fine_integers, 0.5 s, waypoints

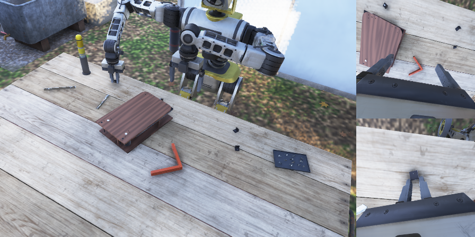R 271 -449 29, 1 0 -100, -33 94 0, 19. L 403 33 286, 0 0 -100, 0 100 0, 110. Base. Camera 1190 372 921, -65 -30 -70, -46 88 6
27093,-44920,2898,-5313,30892,-21,1941,40278,3272,28587,-4,31387,-17,11000,0,0,0

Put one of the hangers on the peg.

27165,-44893,6038,-5313,30896,-25,1141,40283,3273,28584,-13,31389,-13,11000,-16,3,-1
